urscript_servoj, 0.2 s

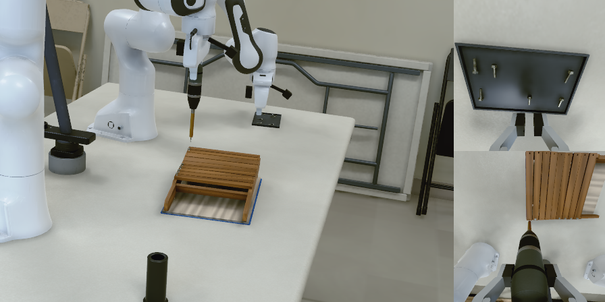R joints 29 2 34 123 -1 55 57, 314 120 288, 0 0 -100, 11 -99 0, 37. L joints -64 24 16 141 -22 17 -197, 391 691 39, 0 0 -100, 21 -98 0, 10. Camera 830 -1692 751, -21 92 -34, 97 25 8
servoj([0.5006, 0.0364, 0.5867, 2.1504, -0.0258, 0.9572, 0.9870]) # right
rq_move(138) # right
servoj([-1.1230, 0.4147, 0.2747, 2.4666, -0.3806, 0.2989, -3.4344]) # left
rq_move(222) # left

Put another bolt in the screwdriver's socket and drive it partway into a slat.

servoj([0.5027, 0.0423, 0.5878, 2.1554, -0.0304, 0.9467, 0.9933]) # right
rq_move(251) # right
